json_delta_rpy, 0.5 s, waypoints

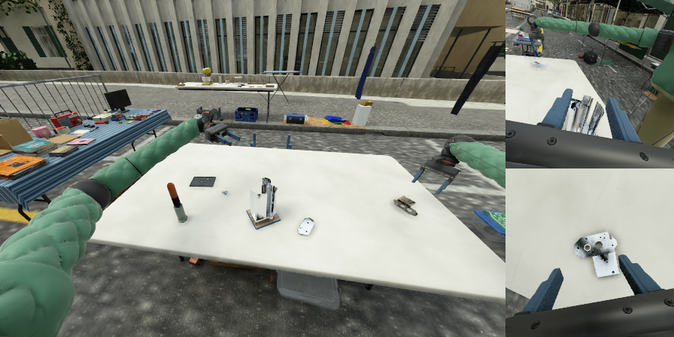R 890 -729 149, -18 24 -95, 81 59 0, 84. L 825 193 360, -41 -90 -18, -91 41 0, 51. Base. Camera 153 10 680, 82 12 -56, 14 -99 0

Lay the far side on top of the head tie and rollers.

{"right": {"position": {"x": 27.4, "y": 9.9, "z": -114.5}, "rotation": {"roll": -11.9, "pitch": -11.3, "yaw": 0.7}}, "left": {"position": {"x": -0.1, "y": 0.2, "z": 0.1}, "rotation": {"roll": -0.1, "pitch": 0.0, "yaw": 0.0}}}
